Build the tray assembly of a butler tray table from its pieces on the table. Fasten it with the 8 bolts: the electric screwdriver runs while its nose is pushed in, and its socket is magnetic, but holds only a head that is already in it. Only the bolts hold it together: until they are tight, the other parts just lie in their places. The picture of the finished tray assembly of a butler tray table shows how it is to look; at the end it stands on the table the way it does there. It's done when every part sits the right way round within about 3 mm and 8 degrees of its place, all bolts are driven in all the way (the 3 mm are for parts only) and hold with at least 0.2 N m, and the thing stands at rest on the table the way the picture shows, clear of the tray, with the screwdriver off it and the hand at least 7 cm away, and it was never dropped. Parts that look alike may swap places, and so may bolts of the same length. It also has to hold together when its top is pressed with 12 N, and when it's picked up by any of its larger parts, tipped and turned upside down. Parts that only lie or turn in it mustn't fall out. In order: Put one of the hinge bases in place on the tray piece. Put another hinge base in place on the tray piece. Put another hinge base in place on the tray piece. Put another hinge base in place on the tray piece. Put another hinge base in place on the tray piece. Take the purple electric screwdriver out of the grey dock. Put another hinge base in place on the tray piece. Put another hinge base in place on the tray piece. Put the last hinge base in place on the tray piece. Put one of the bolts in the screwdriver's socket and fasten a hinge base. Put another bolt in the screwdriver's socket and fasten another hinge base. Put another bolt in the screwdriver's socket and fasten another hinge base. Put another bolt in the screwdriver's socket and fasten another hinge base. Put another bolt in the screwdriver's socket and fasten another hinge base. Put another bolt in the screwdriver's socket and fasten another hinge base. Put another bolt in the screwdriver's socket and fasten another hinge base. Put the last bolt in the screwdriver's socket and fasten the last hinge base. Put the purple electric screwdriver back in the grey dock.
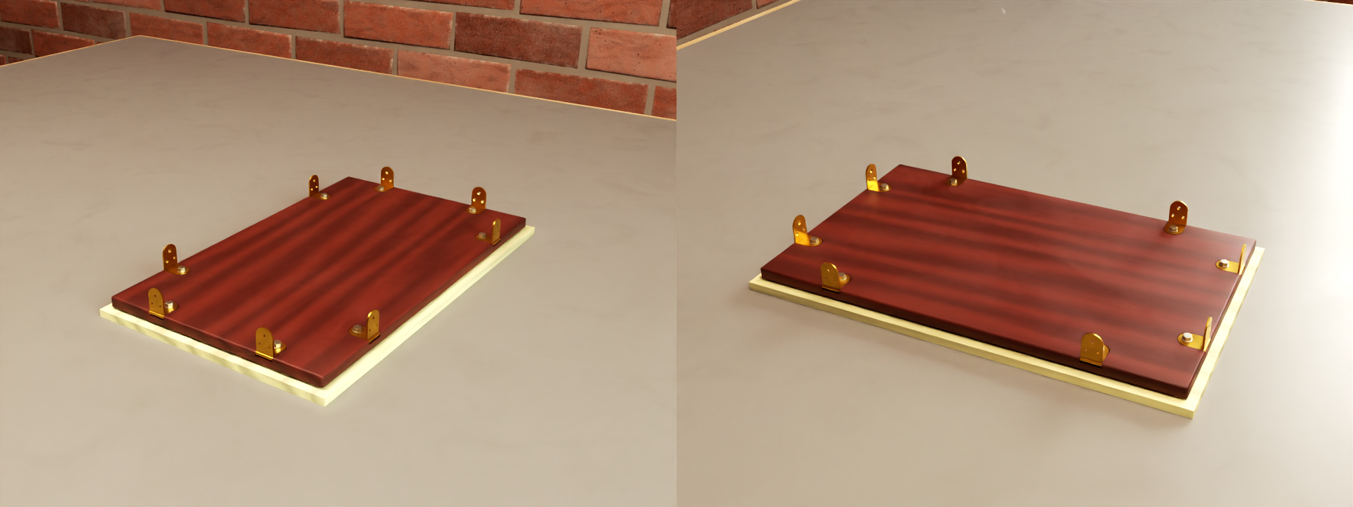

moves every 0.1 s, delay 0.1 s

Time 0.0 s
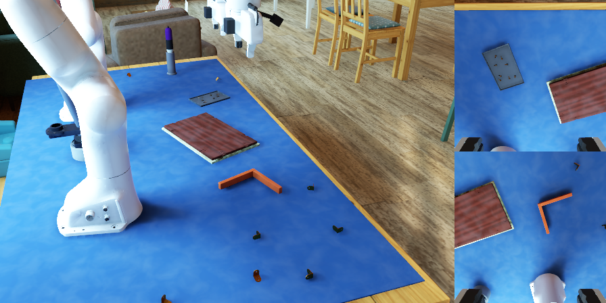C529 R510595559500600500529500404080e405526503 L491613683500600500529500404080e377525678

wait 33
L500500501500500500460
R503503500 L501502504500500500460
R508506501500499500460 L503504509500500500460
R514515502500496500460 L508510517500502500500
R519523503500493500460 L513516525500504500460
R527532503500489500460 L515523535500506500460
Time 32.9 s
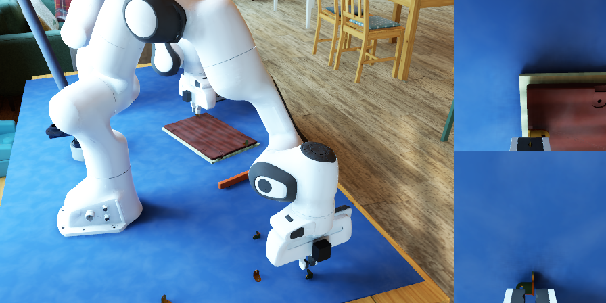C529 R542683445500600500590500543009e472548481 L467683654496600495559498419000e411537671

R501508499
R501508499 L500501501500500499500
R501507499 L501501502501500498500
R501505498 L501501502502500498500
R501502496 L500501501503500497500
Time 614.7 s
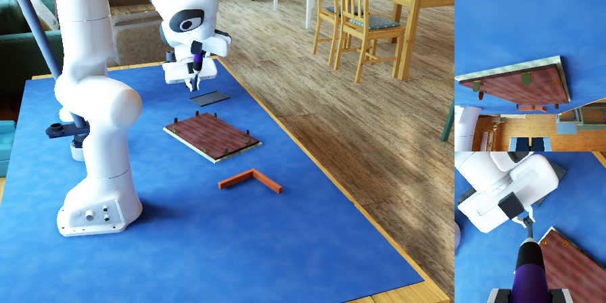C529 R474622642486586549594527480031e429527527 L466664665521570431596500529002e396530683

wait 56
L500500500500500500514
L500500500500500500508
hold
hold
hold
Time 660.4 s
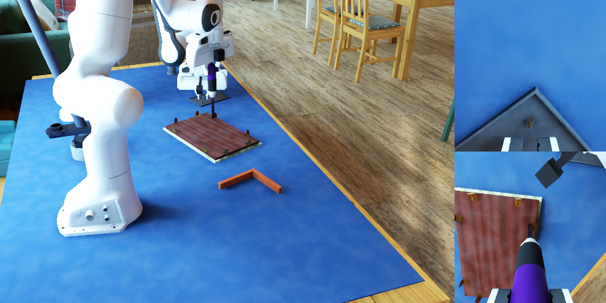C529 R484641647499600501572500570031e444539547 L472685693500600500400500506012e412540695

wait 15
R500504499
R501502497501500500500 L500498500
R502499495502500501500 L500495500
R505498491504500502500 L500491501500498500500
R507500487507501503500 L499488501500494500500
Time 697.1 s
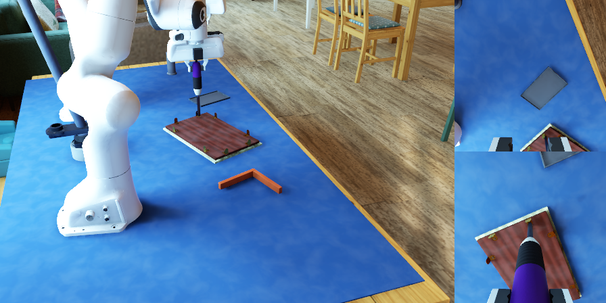C529 R470640652500600499597500524031e445539546 L473617730500600501597501477030e371524681

hold
R500506499
hold
hold
hold
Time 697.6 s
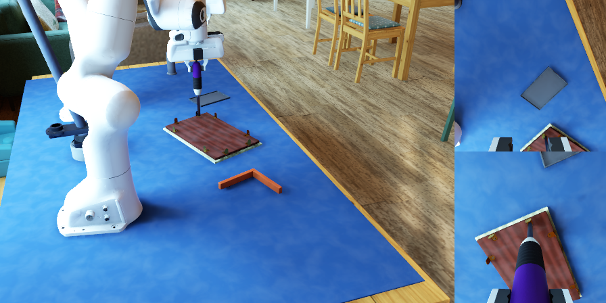C529 R470640652500600499597500524031e445539546 L473617730500600501597501477030e371524681

hold
hold
hold
hold
R500506499
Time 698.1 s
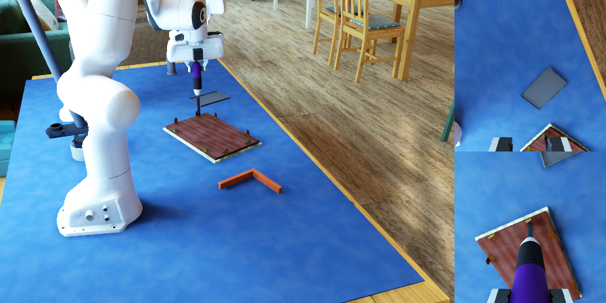C529 R470640652500600499597500524031e445539546 L473617730500600501597501477030e371524681

hold
hold
hold
hold
R499506499
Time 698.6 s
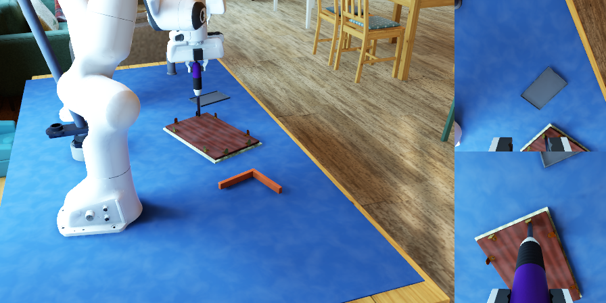C529 R470641652500600500597500524031e445539546 L473617730500600501597501477030e371524681

R500506499
hold
R501506499
hold
hold
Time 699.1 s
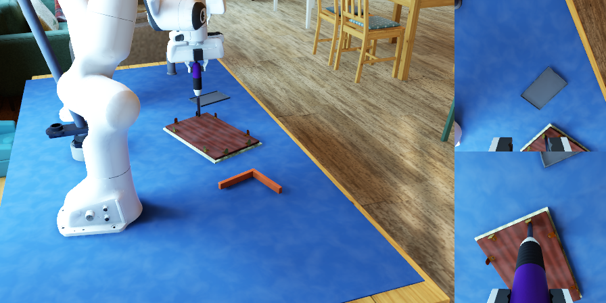C529 R470641652500600500597500524031e445539546 L473617730500600501597501477030e371524681

hold
hold
hold
hold
hold
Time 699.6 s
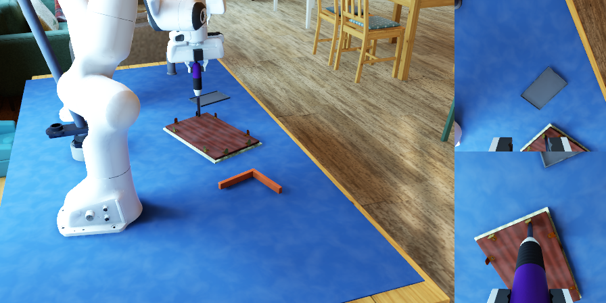C529 R470641652500600500597500525031e445539546 L473617730500600501597501477030e371524681

hold
hold
hold
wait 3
R500504499
R499501497501500499500 L501498498
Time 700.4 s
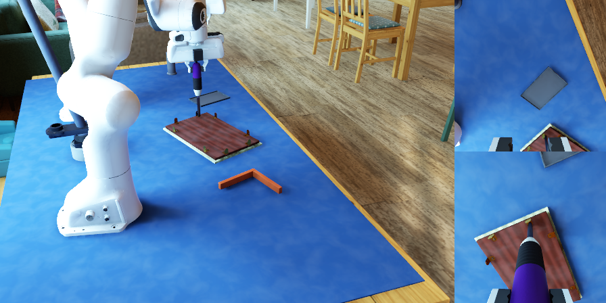C529 R470641652500600500597500524031e445539546 L473617730500600501597501477030e371524681

R497498495502500497500 L503498496500502500520
R493499492504500495500 L506499491499505500500
R489501488506500493500 L508501487498508500500
R486503484509500491500 L509500484497513500500
R483505481510500490500 L508500485496517501500
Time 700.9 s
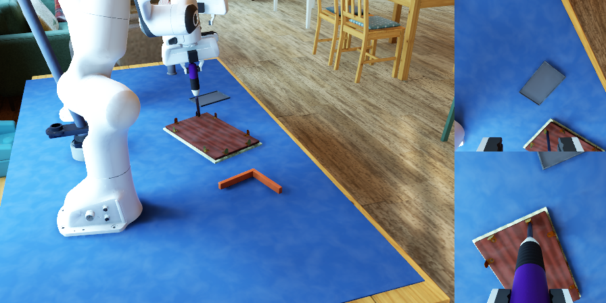C529 R467640648507600507597492524031e441535542 L475617726500600499596500471047e372524681

R482506480511500489500 L507501487495518501500
R482508480510500489500 L506502488495518500500
R483508481510500490500 L505501488495518499500
R485507484508500492500 L505501487495518500500
R489505488506500494500 L505501487495518500500
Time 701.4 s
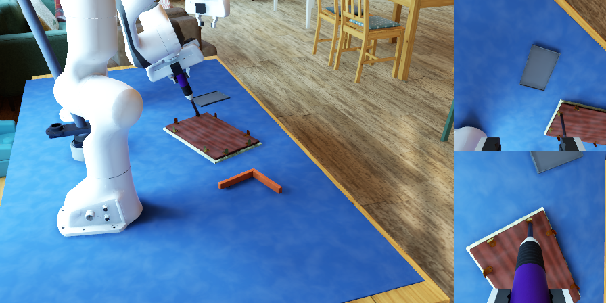C529 R457644637528591530592465518031e432529533 L479617718497600491578497438050e375525682

R493503492505500495500 L505500487495518499500
R496500496504499497500 L506499488495518498500
R498497498 L506500488494518498500
R499492498 L506501488494518498500
R497487499501501500500 L505500488495518498500
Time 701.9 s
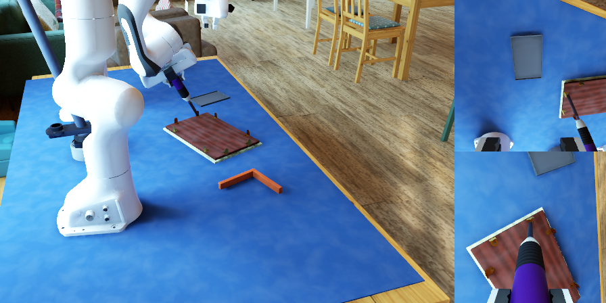C529 R454644634533587537590459516031e430529531 L481617711494598482552488416050e378525683

R492479502503504503500 L504500487495517498500
R488475508504506506500 L503500487494517497500
R486476518505508509500 L503499487494517497500
R488478526506510512500 L503499488494517497500
R497478529506511513500 L502500487494518496500
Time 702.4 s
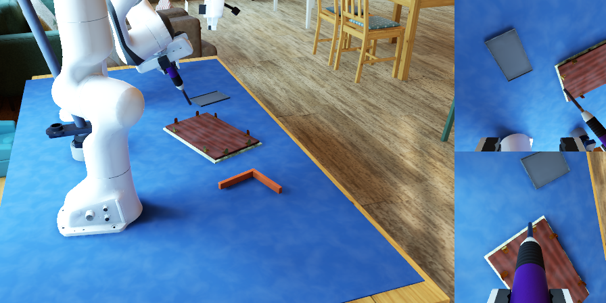C529 R449634639527588539595469505031e425527526 L483617704492596475521477405050e380525683

R507476526507511513500 L500501487494517496500
R518477517506511512500 L500501487494517496500
R525480509506510511500 L500501487494517496500
R528484503505509510500 L500500486494517495500
R525488501503507508500 L500500486494517495500
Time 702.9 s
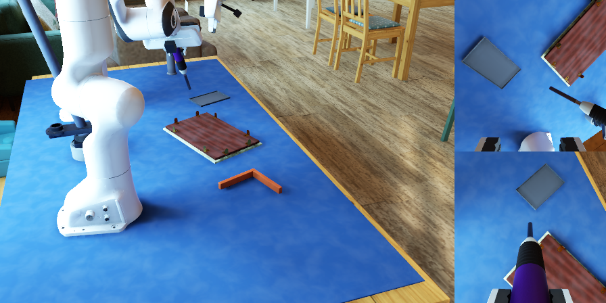C529 R455624648515589543598491485031e426527528 L484618698489594468490467406050e381526683

R520491500502505505500 L499500485494516495500
R514494500501503502500 L498501485493516495500
R508496500 L497500486493516494500
R504498500 L496500488493516494500
L496499487493516493500
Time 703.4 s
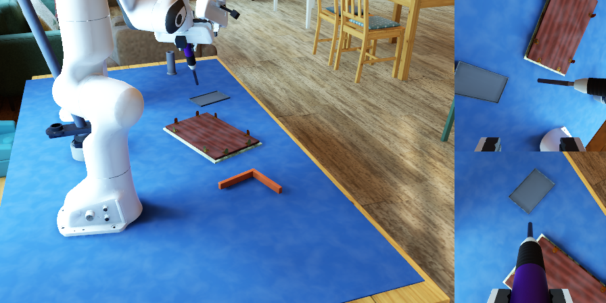C529 R464620649511589545597500478031e427527527 L482618689487590459455458421050e381526683

R501500500 L495500487493516493500
L494499488494516493500
L494499489493516493500
L494500489493516493500
L494501489493515493500
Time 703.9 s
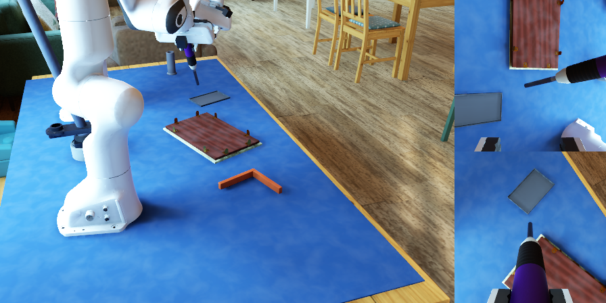C529 R464620649511589545597500477031e427527528 L480617683485586452428457446050e380525682

L493500488493515492500
L493500488493515492500
L493500488493515492500
L493501489492515492500
L493501489492514491500
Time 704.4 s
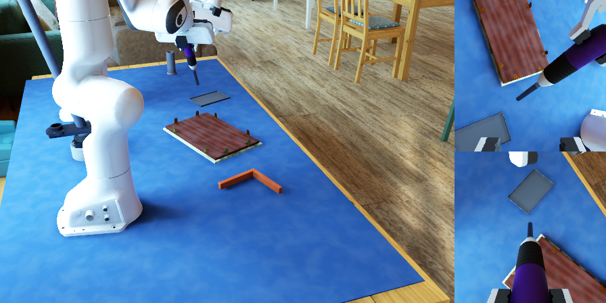C529 R464620649511589545597500478031e427527528 L476618676482582446410464475050e378525682

L493501489492514491500
L493501488493514491500
L494502488493514491500
L494502488492514490500
L494503488492514490500
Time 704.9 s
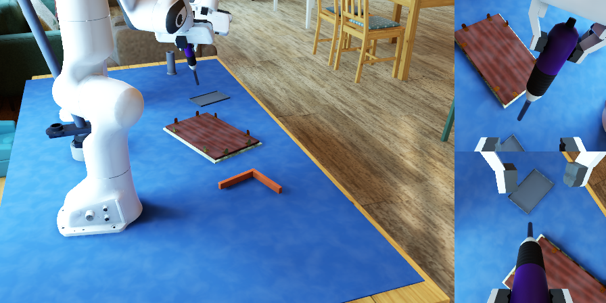C529 R464620649511589545597500478031e427527528 L472619670481577439402480506050e377525682

L493503487492513490500
L493504486493511492500
L493506486495507494500
L495508487497504496500
L497506492499502498500
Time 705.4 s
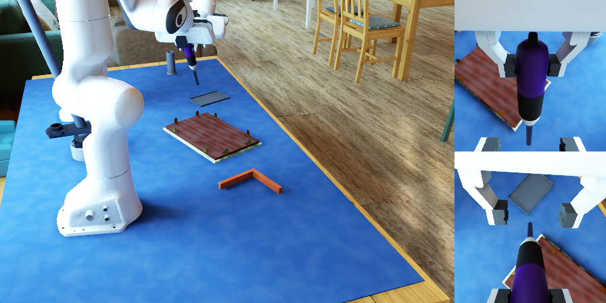C529 R464620649511589545597500478031e427527528 L469621664479572434404496526050e376525681

L498505495
hold
L500501499
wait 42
L500501499
L499503497
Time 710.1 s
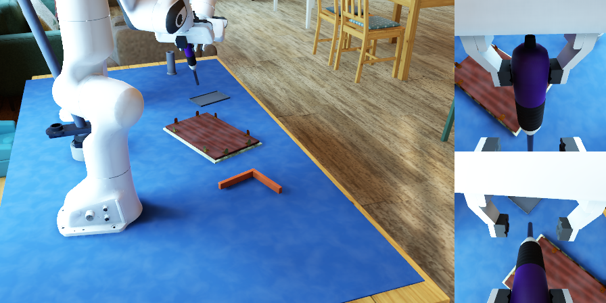C529 R464620649511589545597500478031e427527528 L468623661479572434404498528050e376525681

L499506495
L498510491
L497512489
L497512489
L497510491
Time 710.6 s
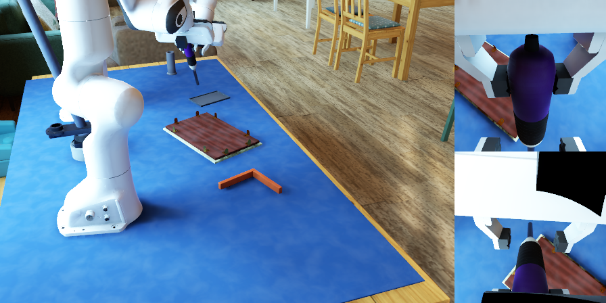C529 R464620649511589545597500478031e427527528 L467626658479572434404498528050e377525680

L497509492
L497507493
L497504495
L499502497
L500501499
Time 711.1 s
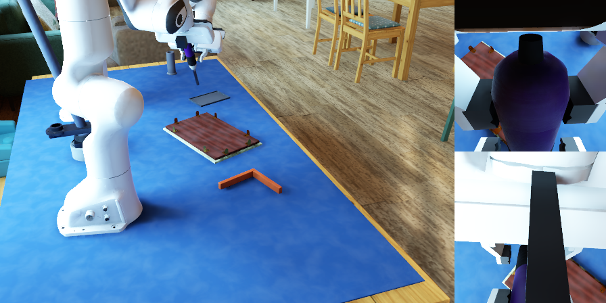C529 R464620649511589545597500478031e427527528 L465631653479572434404498528050e378525680

L500501499
L500501500500500500460
L500501500500500500460
L500500500500500500460
L500499500500500500460
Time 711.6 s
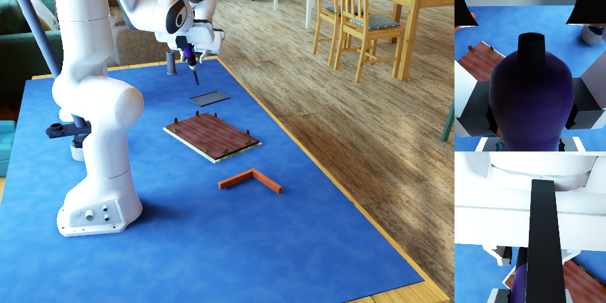C529 R464620649511589545597500478031e427527528 L465632653479572434404498528049e379525680

hold
hold
L500500500
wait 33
R500500500500500500515
hold
hold
hold
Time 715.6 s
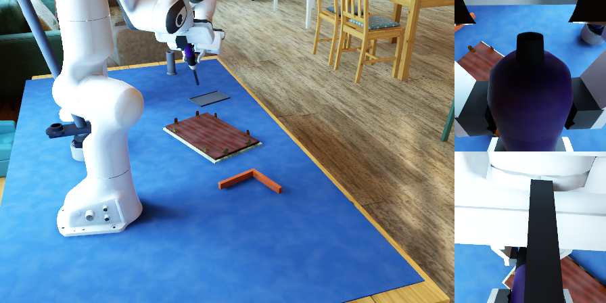C529 R464620649511589545597500477034e427527528 L465632653479572434404498528032e378525680

hold
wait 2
R500499499
R500497498
R499492496
R499488494
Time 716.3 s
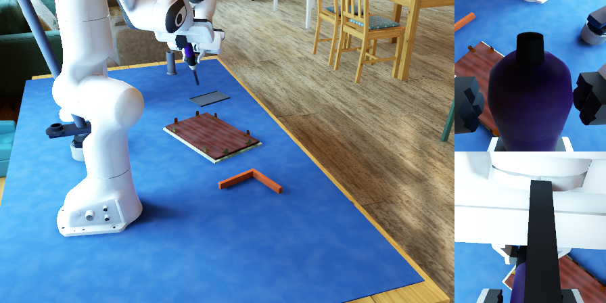C529 R464619648511589545597500477046e426527527 L465632653479572434404498528032e379525680

R499487493
R499489493
R498483491
R497475486
R500472474499503502500 L500503502
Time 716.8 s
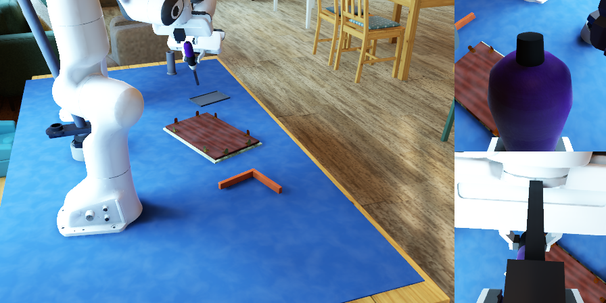C529 R464612644511588545597500477046e422526521 L465632653479572434404498528032e379525680

R506477462497506504500 L501507506
R513485455496508505500 L501510515500498500500
R518495453495510506500 L502510526499496499500
R521502452495511507500 L501505538499494498500
R523506450495512507500 L500498547499491498500
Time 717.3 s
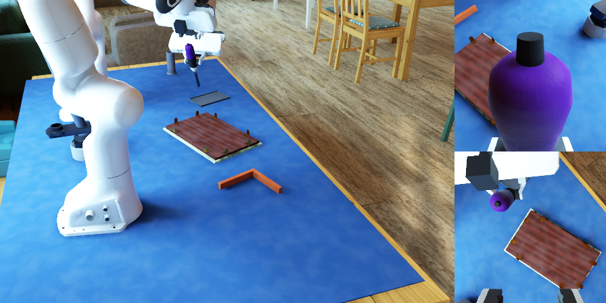C529 R469602622509591540593506464046e412525503 L466636661482572432403499524032e381526681

R523508449494512506500 L499493551498489498500
R522509449494512506500 L498492551498489498500
R521509449494512505500 L498492551497489498500
R521510449494512505500 L499493550497489498500
R521510450494512505500 L498494550496490498500
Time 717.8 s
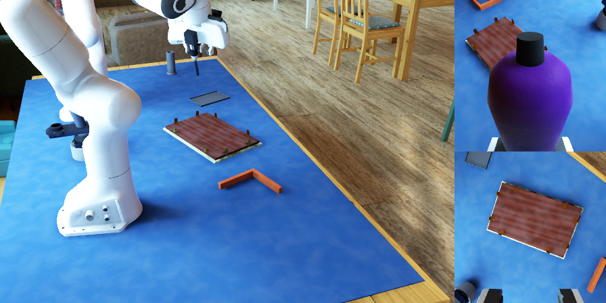C529 R480606595507595530582512444046e404527492 L466633688499569428400504505032e378525685

R521509451494512505500 L496494551496490498500
R522507452494513504500 L494494553496489498500
R524507452493513504500 L492494553495489498500
R524507453493512504500 L489493553495490498500
R523507453494512504500 L486493554495490498500
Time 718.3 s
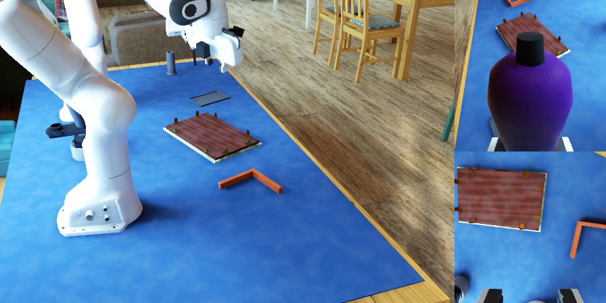C529 R490610572505598521568512428046e397530489 L463630713515563424401507487032e381526691

R523506452494513503500 L484492552494490498500
R523506450494513502500 L482493549493491499500
R522506450493513502500 L481492548493491499500
R522506451493513503500 L480492548493491498500
R522506453494512503500 L479492547492491498500
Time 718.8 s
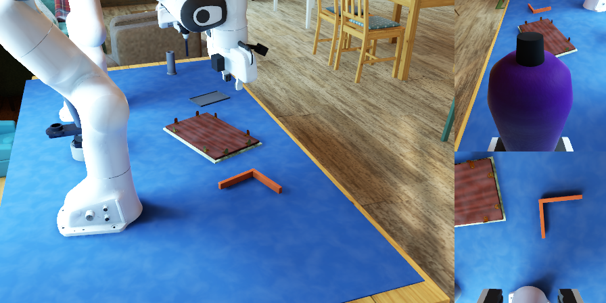C529 R502613546502599511549508413046e395530493 L454626741530554422405507468032e385529700

R521507454494511502500 L478493544492492498500
R518507459494510501500 L476493544492492498500e515514525
R516506465495508500500 L474495544491492498500
R512505474497505500500 L474495542491493499500
R509504481 L475494539491493499500
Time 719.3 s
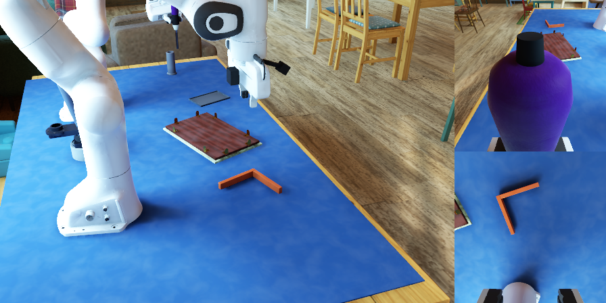C529 R512617522500600501531501405046e400527498 L441622768546541421413504452032e392535713

R506503489499501500500 L478497535493494498500
R503501495 L481504530494496498500
L488510519496498499500
R501500499 L494513509
L498510503
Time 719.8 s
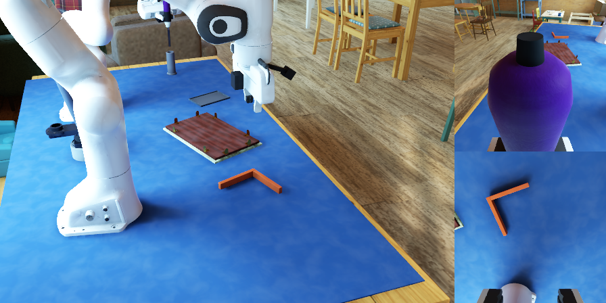C529 R514618518500600500529501404046e402527498 L432623783552532421416500445032e394545727

R500500500 L500505501
L501501500
hold
hold
hold
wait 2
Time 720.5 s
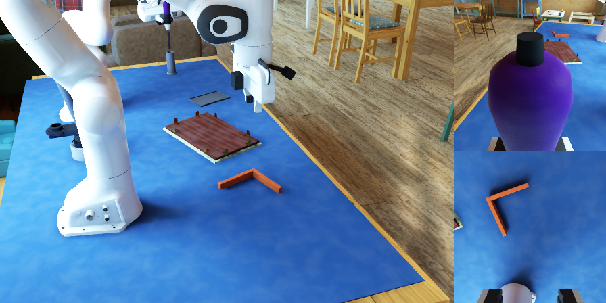C529 R514618518500600500529500404046e402527498 L431626784552532421416500445032e395547728

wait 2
L500502500
L500505499
L500512499
L500518500
L499525501
L498529501
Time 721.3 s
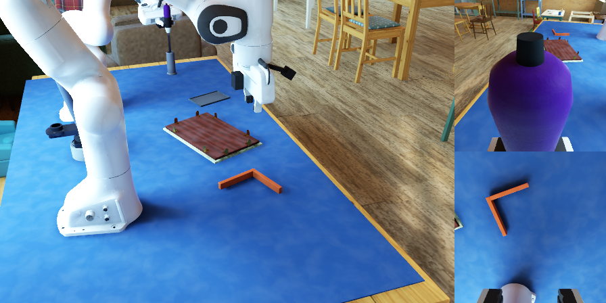C529 R514618518500600500529500404046e402527498 L431631783552532421416500445032e396548730

L498531500
L500532499e510516509
L499528500
L499522500
L499512501
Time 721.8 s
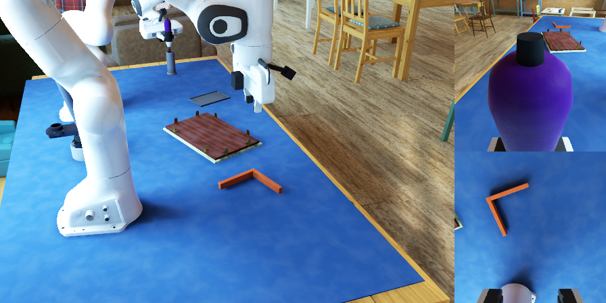C529 R514618518500600500529500404046e402527498 L431646783552531421416500445032e400556735

L501506499
hold
L500500500
hold
hold
hold
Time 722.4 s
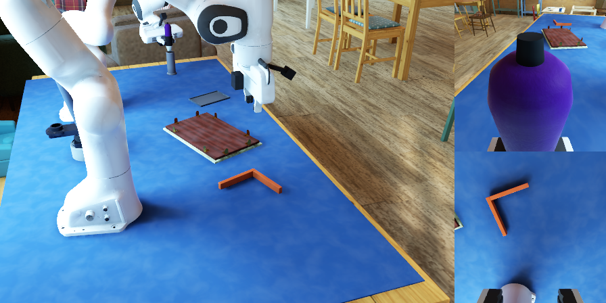C529 R514618518500600500529500404046e402527498 L431651783552532421416500445032e401558736

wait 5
L500500500
L500501500
L500502500
L501503500
L501504500
L501505500
L501505501
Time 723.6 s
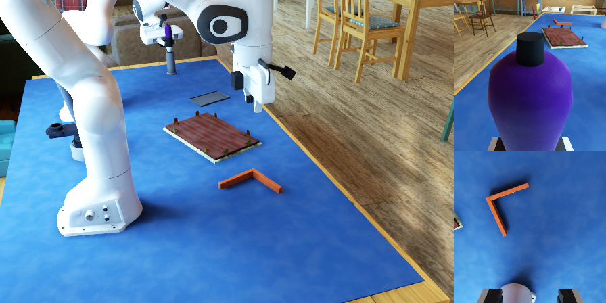C529 R514618518500600500529500404046e402527498 L431653783552532421416500445032e401559737

L500504500
L500503500
L500502500
L500502500
L499501500
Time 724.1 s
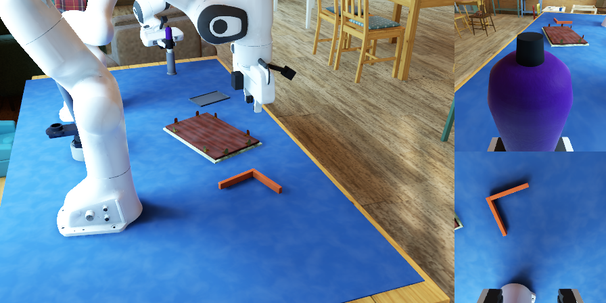C529 R514618518500600500529500404046e402527498 L431655783552531421416500445032e402560738

hold
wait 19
L499500500500500500518
hold
hold
hold
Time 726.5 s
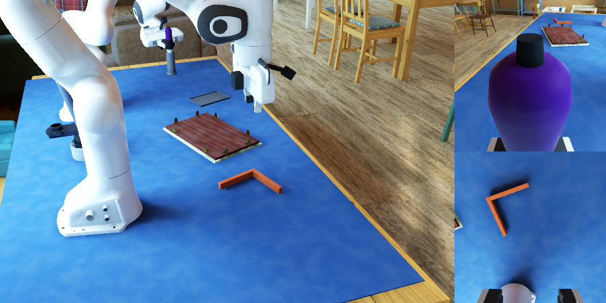C529 R514618518500600500529500404046e402527498 L431655783552531421416500445040e402560738

hold
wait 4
L499500501
L498499503
L496497507
L494495511
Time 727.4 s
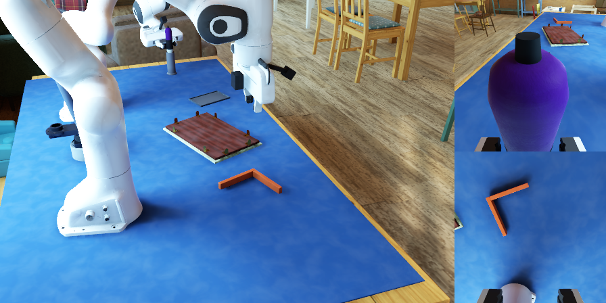C529 R514618518500600500529500404046e402527498 L431655784552531421416500445050e401561738

L494496511
L495497508
L493496510500500500500
L488493515
L486490520
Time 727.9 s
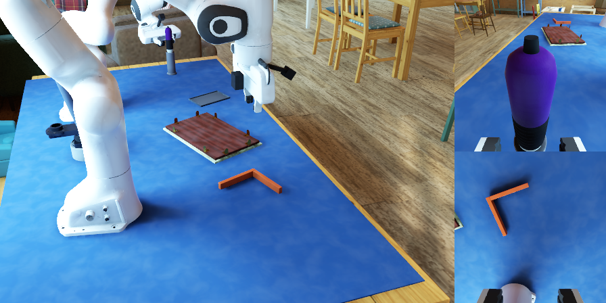C529 R514618518500600500529500404046e402527498 L427653789552532421416500445050e399562741

L485487522
L487485520e493508508
L489485516
L493487511
L493491507
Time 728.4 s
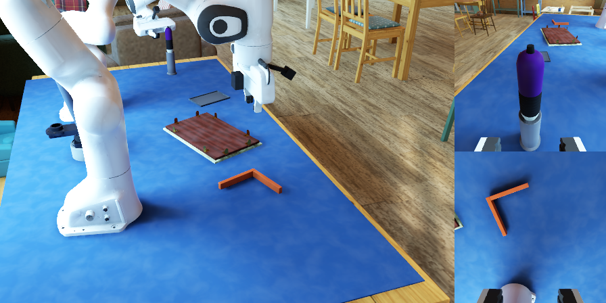C529 R514618518500600500529500404046e402527498 L421646800552532421416500445050e395566745

L497494503
L499496502
hold
hold
hold
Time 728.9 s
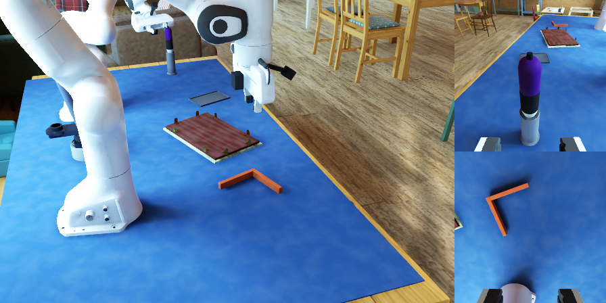C529 R514618518500600500529500404046e402527498 L419642802552532421416500445050e394566746

hold
hold
hold
hold
hold
